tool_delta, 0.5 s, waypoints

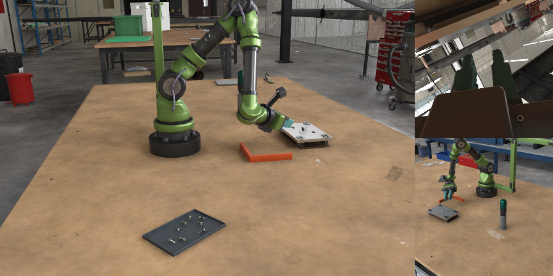R 248 357 1230, 63 34 70, -66 -26 71, 22. Camera 1199, -1 32 95, 100 2 0

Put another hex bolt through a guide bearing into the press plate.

R534455358507536553500
